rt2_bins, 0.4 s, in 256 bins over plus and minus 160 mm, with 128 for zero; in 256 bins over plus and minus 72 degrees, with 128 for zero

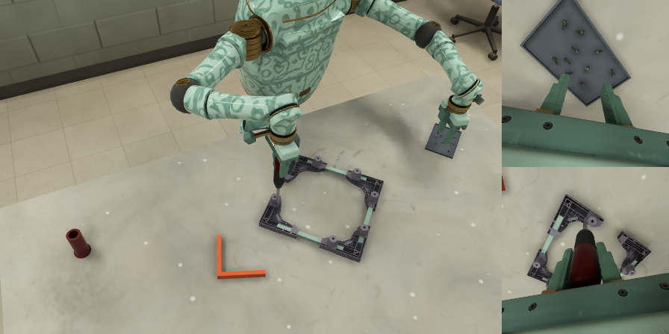R 475 -421 202, 0 1 -100, -95 30 0, 32. L 625 219 47, 0 0 -100, 85 -53 0, 46. Base. Camera 1022 -974 1086, -51 42 -75, 63 77 0

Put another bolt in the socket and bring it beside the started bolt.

0 128 128 121 128 128 128 255 128 128 128 128 128 128 149 128 128 128
